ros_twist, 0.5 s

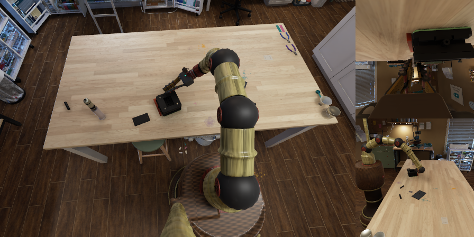R 648 200 88, -29 88 -38, -95 -31 1, 13. Base. Camera 42 186 965, 41 -4 -91, -9 -100 0

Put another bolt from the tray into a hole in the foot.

twist: {linear: {x: -0.003, y: 0.003, z: -0.004}, angular: {x: 0.00, y: 0.00, z: 0.00}}
gripper: {position: 0.013}
cmd_vel: {linear: {x: 0.000, y: 0.000}, angular: {z: 0.000}}
